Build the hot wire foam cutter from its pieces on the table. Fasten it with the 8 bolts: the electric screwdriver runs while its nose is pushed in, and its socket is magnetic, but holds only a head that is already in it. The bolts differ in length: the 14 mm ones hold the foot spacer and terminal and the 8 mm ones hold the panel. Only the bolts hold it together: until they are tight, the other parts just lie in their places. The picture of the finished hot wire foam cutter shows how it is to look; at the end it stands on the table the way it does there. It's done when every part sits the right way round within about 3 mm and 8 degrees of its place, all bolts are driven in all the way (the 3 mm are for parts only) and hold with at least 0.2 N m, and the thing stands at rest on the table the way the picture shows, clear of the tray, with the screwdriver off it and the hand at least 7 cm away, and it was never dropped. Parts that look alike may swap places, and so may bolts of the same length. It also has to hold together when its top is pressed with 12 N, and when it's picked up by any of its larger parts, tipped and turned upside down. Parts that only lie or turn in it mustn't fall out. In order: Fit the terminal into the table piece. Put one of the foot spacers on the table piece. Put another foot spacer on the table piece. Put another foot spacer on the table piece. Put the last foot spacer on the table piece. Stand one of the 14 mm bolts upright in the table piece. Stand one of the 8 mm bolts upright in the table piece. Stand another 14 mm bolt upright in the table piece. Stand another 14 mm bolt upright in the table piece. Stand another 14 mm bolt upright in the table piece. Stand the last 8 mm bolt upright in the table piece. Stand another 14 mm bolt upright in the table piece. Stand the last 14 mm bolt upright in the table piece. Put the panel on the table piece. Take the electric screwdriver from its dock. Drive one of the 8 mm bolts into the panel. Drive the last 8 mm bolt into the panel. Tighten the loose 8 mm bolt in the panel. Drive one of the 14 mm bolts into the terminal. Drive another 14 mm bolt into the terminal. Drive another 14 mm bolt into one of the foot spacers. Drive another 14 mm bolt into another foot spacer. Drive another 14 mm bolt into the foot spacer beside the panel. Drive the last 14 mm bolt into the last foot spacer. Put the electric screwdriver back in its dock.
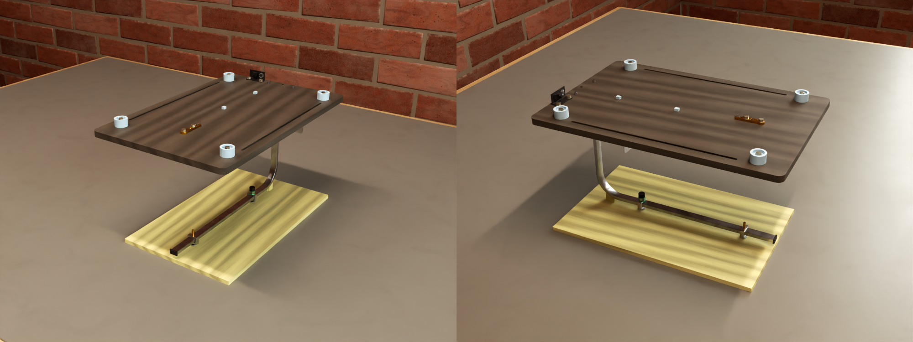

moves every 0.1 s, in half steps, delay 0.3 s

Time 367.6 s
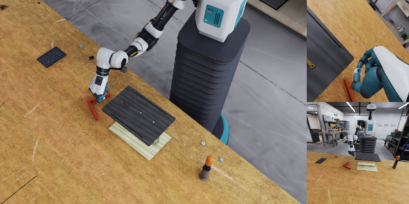C555 R458878519504600502464503407005t517533606i519560608m506545563r490543556l478542551e511854601

R516510476498492502500
R509514489498496502500
R506510497
R504504502t501503499
R504498502500500500500
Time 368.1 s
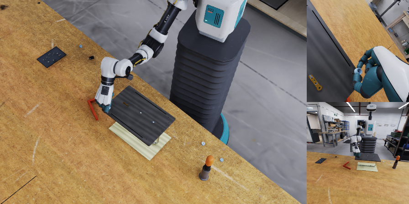C555 R465880507501600499477500403005t517533606i519560608m506545563r490543556l478542551e517854589

hold
R502496500
hold
hold
hold
hold
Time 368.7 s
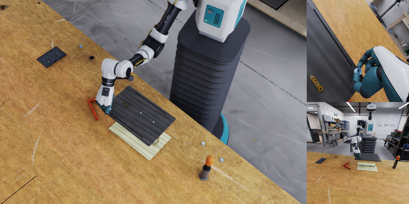C555 R465881507500600499477499403005t518532607i519560608m506545563r490543556l478542551e518854589

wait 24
R502500502
R501508506
R501512506
R500512504
R502508502
R502506502
hold
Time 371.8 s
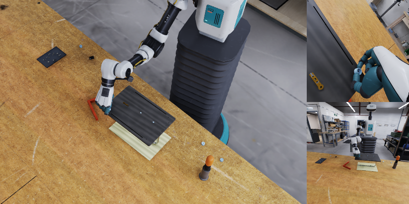C555 R464883507500600499477499403005t518532607i519560608m506545563r490543556l478542551e518855590

hold
R502498502t500502499i500497499
Rt499500500i500500501
Rt500498500i500502500
Rt500495501i500504499
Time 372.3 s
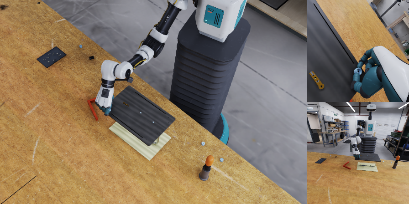C555 R464885508500600499477499403005t518532607i519560608m506545563r490543556l478542551e518855591

Rt500493499i499508499m500499503r500499502l500499501
Rt500493500i499507500m500499507r500498506l500498505
Rt499494500m500498507r500497507l501497505
Rt499496500i499501500m500500506r500499506l501498505
R502494500m500500505r500500504l500500504
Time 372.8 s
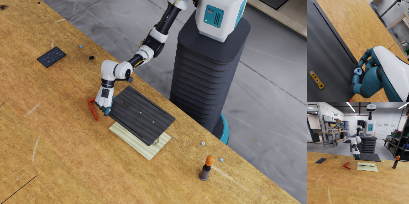C555 R464885508500600499477499403013t518527606i518566607m506544564r490542557l478541552e518855591

R502490500t500501500i500499500r500500503
R502482500t500505499i501497499m500500501r499500500l500501500
R502476502t500506499i501496499m500500497r500500497l500500497
R500468502t500505499i500496499l501500497
R494460503t500500501i499502501m500500502r500500502l500500502
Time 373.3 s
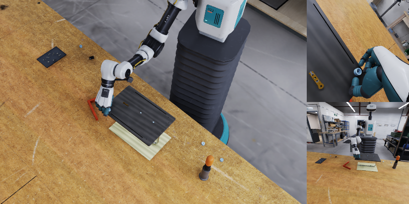C555 R464884508500600499477499403018t517523606i517568607m506543573r490540565l479539559e518855591

R492464501r500500502l500499502
R496480502m500500502r500500502l500500502
R500492502m500500501r500500501l500500501
hold
hold
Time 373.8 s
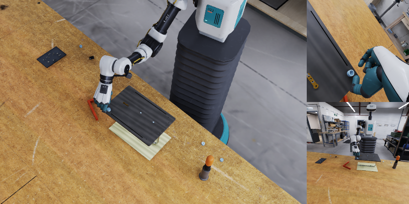C555 R463877508500600499477499403014t517526606i517567608m506543574r490540565l479539558e516853590

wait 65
Rt500499500i500501500
R499488508502502500500
R496474521504508498500
R487478544505516493500
R479498565507526489500
R470516582509532489500
R469520588509536489500
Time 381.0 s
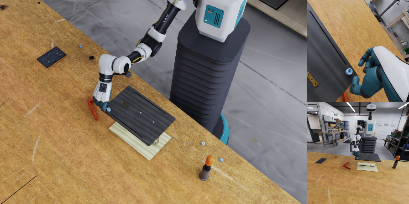C555 R462875510501600500475500403015t517525607i517568608m506543574r490540566l479539559e515853590

R467522592509536489500
R470524594509536491500
R470526594509536493500
R470528596509538493500
R468528600508538495500
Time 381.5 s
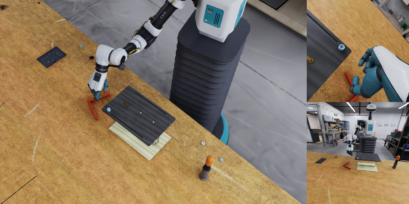C555 R455879530511599505451510414016t517525607i517569608m506543574r490540566l479539559e508854607

R466526600508536495500
R466524598508536497500
R466522594508536499500
R465524592506534501500
R466526596506532501500
